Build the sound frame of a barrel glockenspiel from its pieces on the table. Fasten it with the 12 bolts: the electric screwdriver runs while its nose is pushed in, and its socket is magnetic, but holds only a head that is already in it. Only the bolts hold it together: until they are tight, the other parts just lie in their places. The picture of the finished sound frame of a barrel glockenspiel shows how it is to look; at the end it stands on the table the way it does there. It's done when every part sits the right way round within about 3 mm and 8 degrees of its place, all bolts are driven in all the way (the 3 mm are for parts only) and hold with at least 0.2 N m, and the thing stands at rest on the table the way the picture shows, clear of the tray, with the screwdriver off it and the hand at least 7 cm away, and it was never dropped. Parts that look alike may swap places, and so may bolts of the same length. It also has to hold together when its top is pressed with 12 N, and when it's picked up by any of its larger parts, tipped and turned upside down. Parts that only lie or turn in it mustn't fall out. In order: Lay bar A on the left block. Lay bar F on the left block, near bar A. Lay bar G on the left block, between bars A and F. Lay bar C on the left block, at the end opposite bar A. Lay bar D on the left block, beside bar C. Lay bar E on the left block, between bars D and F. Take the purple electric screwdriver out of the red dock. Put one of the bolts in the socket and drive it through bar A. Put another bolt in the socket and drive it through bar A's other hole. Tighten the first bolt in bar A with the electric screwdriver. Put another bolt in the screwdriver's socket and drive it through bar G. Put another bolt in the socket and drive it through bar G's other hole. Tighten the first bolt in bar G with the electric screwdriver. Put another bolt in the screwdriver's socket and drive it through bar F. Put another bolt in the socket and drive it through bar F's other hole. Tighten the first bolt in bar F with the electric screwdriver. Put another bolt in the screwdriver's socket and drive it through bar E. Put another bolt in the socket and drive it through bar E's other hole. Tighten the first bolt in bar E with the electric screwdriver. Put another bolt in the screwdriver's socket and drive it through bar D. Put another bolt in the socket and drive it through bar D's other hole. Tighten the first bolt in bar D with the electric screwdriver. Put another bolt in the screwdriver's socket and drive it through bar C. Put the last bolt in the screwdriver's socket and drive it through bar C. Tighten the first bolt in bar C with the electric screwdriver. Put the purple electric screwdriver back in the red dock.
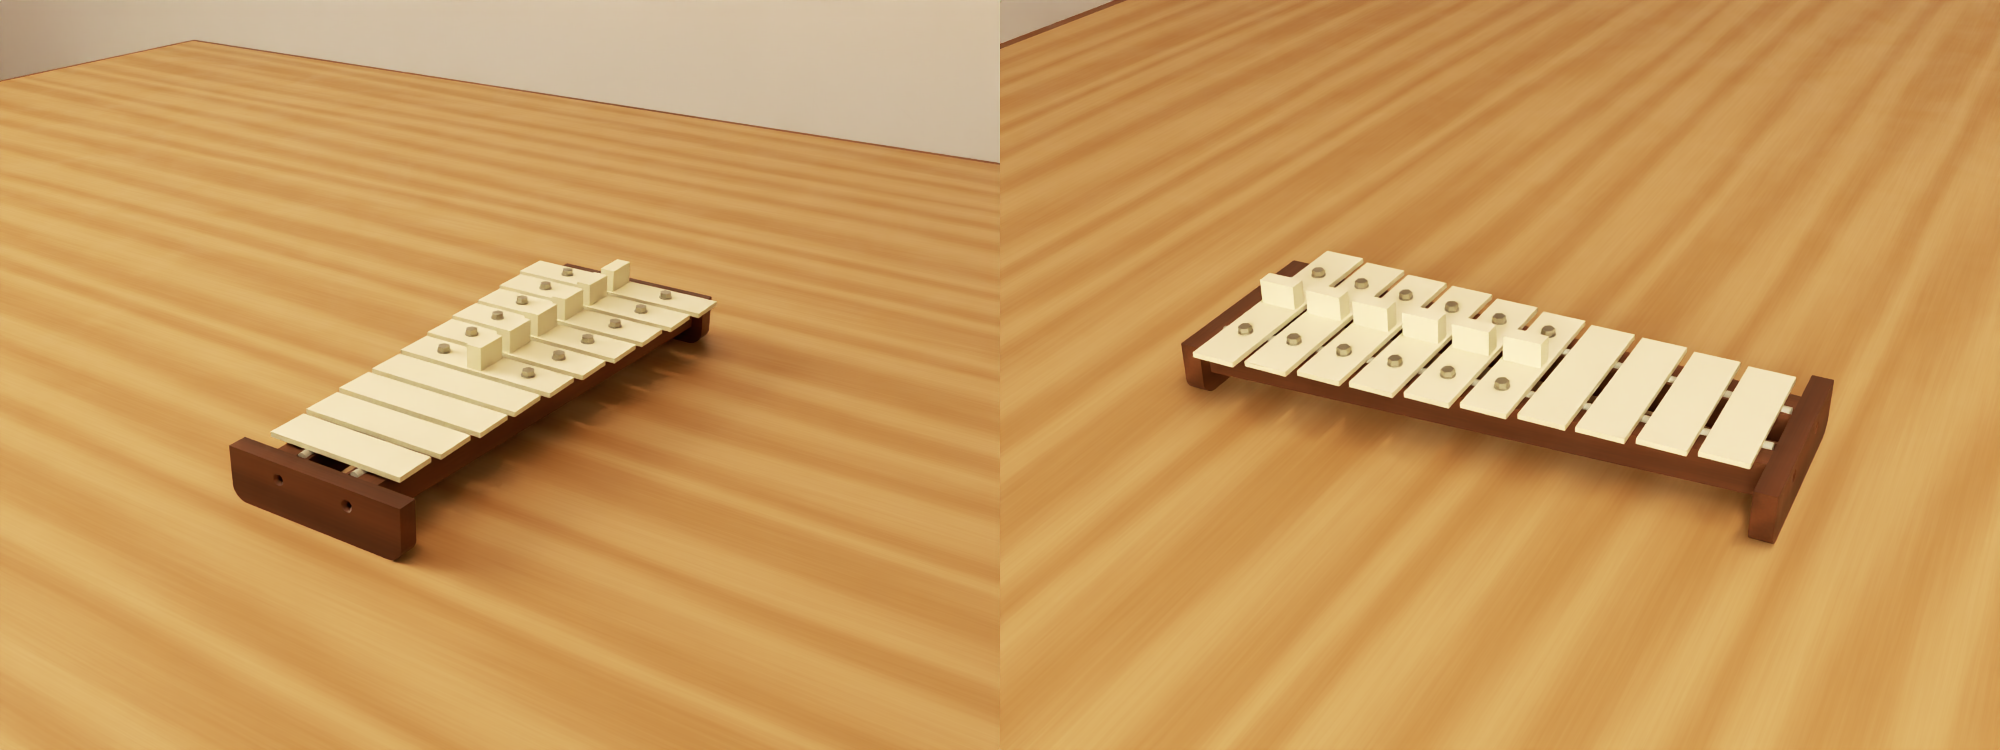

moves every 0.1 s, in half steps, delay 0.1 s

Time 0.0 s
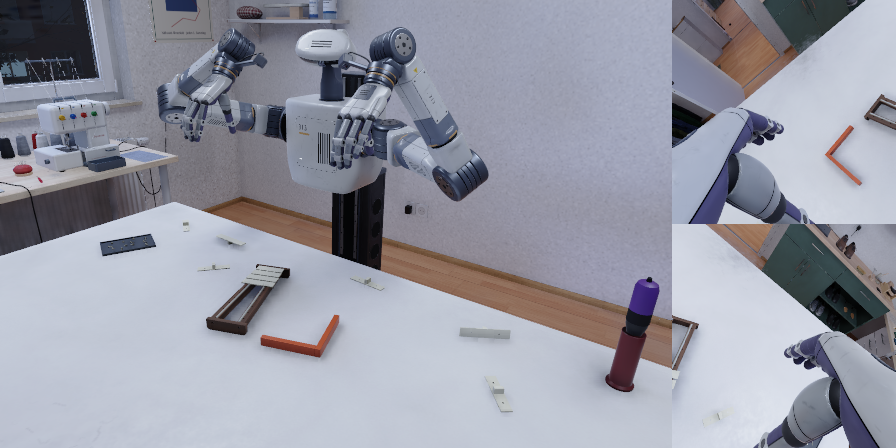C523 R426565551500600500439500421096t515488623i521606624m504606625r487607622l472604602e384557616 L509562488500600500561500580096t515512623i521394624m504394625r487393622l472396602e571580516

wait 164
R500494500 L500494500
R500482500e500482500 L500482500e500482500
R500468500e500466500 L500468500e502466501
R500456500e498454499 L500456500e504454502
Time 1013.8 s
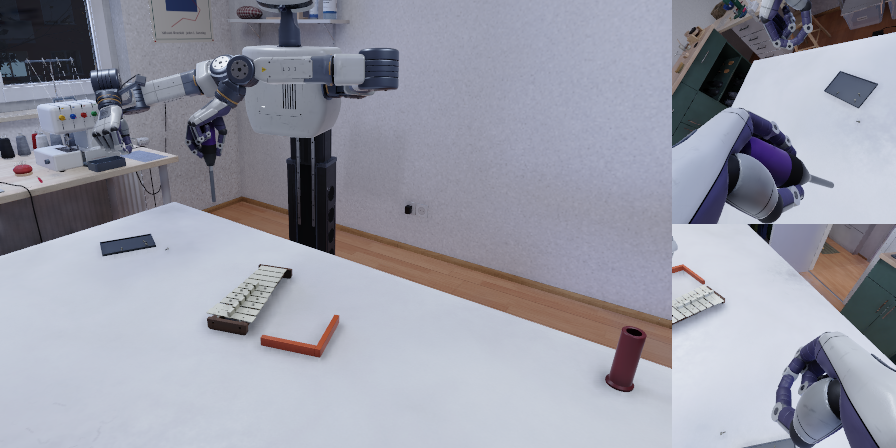C523 R362585575532595499496500400000t518542607i520550608m507544566r490541559l479541553e330562678 L420578556501600500599499513027t515477624i524435625m507435625r490456556l478458551e526527551

hold
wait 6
R500502500 L500500500
R500512500 L500508500
R500524500e498520499 L500522500
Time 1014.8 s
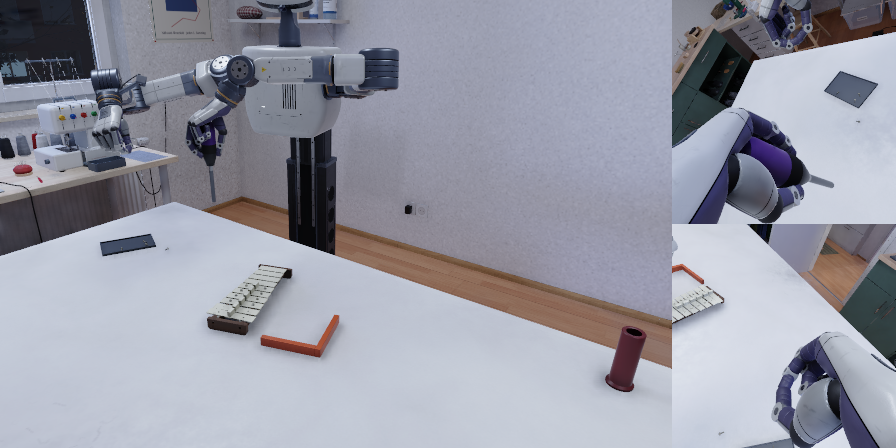C523 R361586575531595499496500400000t518542607i520550608m507544566r490541559l479541553e330562678 L420578556501600500599499513027t515477624i524435625m507435625r490456556l478458551e526528551

R500530500e498530499 L499530502
R500524500 L500524500
R500508500500500500500
hold
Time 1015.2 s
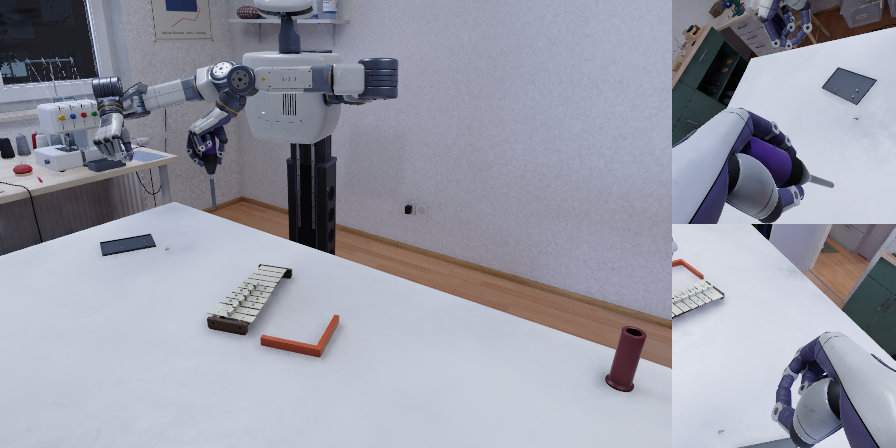C523 R361591575531595499496500400000t518542607i520550608m507544566r490541559l479541553e329566678 L420584556501600500599499513027t515477624i524435625m507435625r490456556l478458551e526532551

hold
hold
hold
hold
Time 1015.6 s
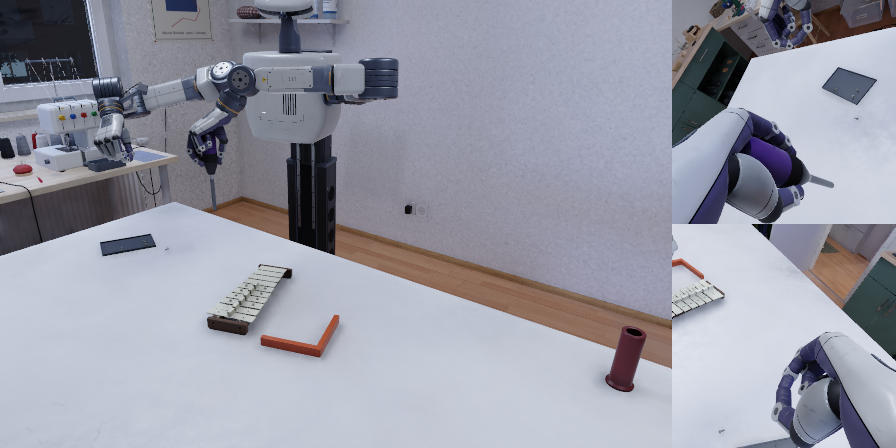C523 R362591575531595499496500400000t518542607i520550608m507544566r490541559l479541553e329566678 L420584556501600500599499513027t515477624i524435625m507435625r490456556l478458551e526532551

hold
hold
hold
hold
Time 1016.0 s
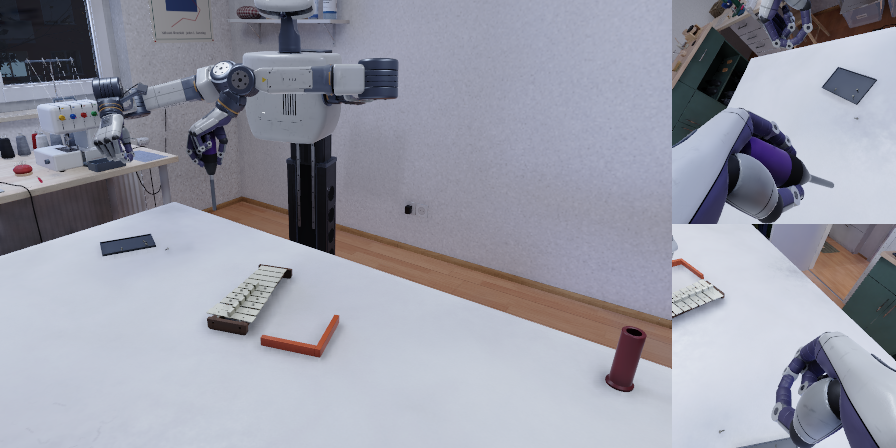C523 R362591575531595499496500400000t518542607i520550608m507544566r490541559l479541553e329566678 L420584556501600500599499513027t515477624i524435625m507435625r490456556l478458551e526532551

R499502502 L502496501
R499510502 L506494501500494500500
R500520504t501510494i502491494r499501499 L514492497499488502500
R500532509 L530490491500480500500
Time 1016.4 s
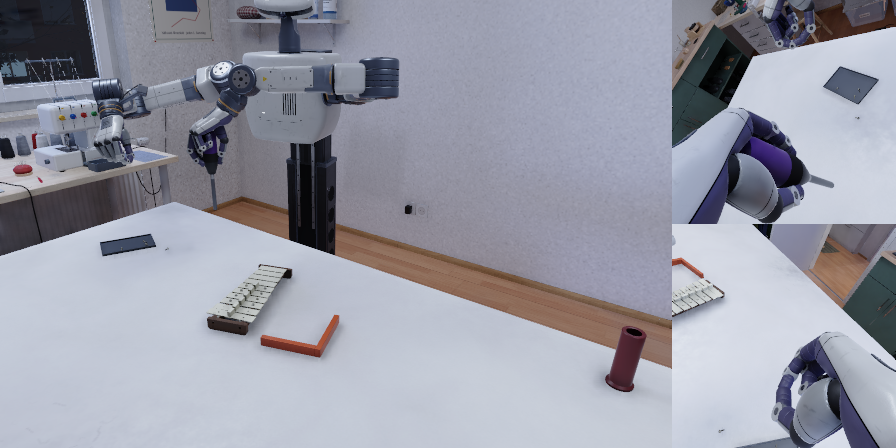C523 R361593575531595499496500400000t518542607i520550608m507544566r490542559l479541553e330567679 L421583556501600500598499518027t515477624i524435625m507435625r490456556l478458551e527532551

R500542511t501509494i502492495 L545490487500472500500
R501548512t501510494 L563490482500468500500
R501554513i502491494 L578492477498464499500
R499556513t500506495i501495496m500500502r500500502l500500502 L588492473498464499500e577492523
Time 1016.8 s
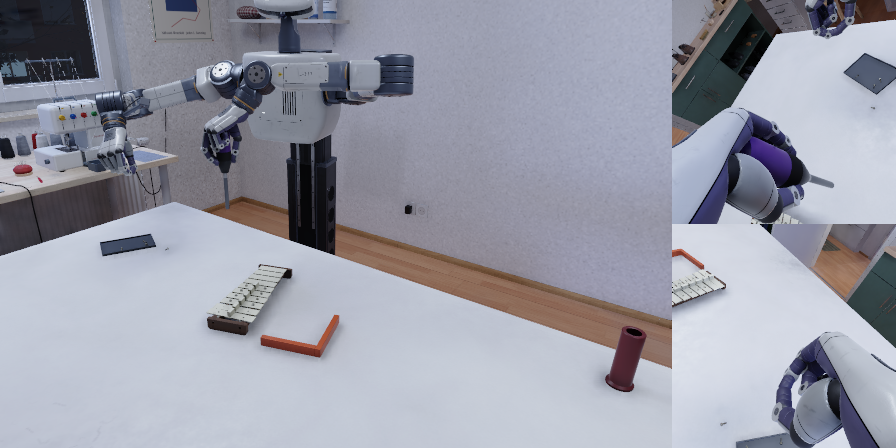C523 R361604578531595499496500400000t518542607i519550608m507544566r490542558l478541553e330568683 L434581552501600500592500540027t515477624i524435625m507435625r490456556l478458551e539530554

R500558511t500499498i500502499m500501504r501498504 L593494471500464500500
R500556511t499495499i499506500m500501505r501497505l501497504 L595494467501466498500
R499556513t499495500i499506501r500498504l501498504 L597498468501468498500
R497554512r500499503l500499504 L600498467500470500500e583508545
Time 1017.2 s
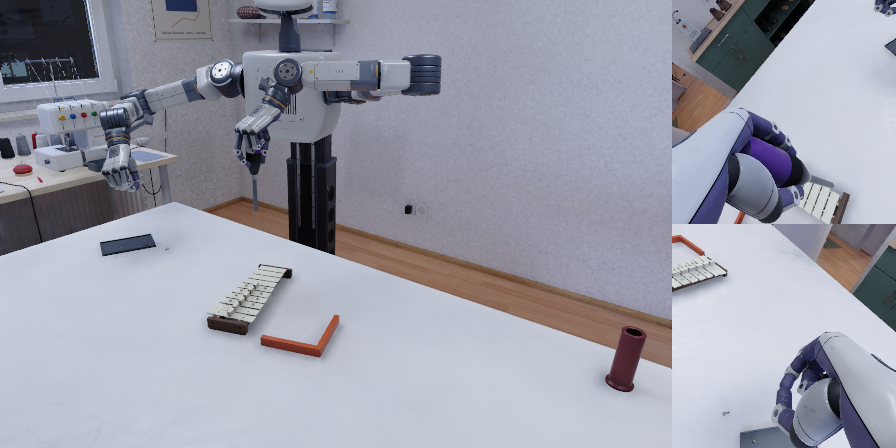C523 R361616580531595499497500400000t517539606i519555607m507545571r490540563l479539557e331569686 L455581545501600500579500562027t515477624i524435625m507435625r490456556l478458551e557532561

R499556513t500498501m500500502 L602498471500472500500
R498554514i500501500r500500502 L602496471499480497500t504465487
R498552514t500499500i500501500r500501501 L601496470501486498500
R497554512t500499500m500499501 L600496467
